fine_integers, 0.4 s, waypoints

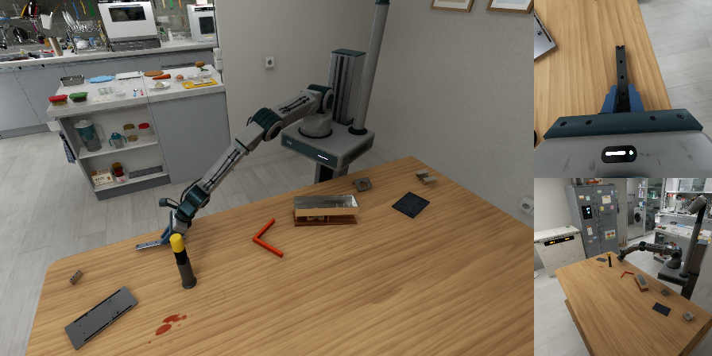R 865 -71 27, 58 -32 -75, -48 -88 0, 19. Base. Camera 1082 701 811, -57 -58 -59, -71 71 -2
86504,-7111,2737,26934,-6910,10250,1926,0,0,0

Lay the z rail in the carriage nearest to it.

75194,512,7492,27173,-8108,9023,0,1,0,-5
